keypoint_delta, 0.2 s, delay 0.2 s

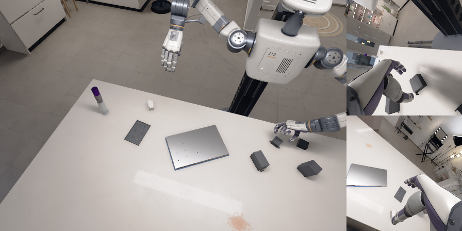R 23 615 726, 0 100 0, -28 0 -96, 96, tips 15 -12 123, 21 106 124, 4 106 125, -13 107 122, -28 104 102. L 629 945 516, -27 93 -25, 68 1 -73, 66, tips 15 -6 125, 23 -88 126, 6 -87 126, -10 -41 66, -21 -40 59. Base. Camera 1784, 2 83 56, 100 -2 0

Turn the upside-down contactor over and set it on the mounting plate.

R500500500500500500500500500 L529528527452456448445457454t500500500i500500500m500500500r500500500l500500500
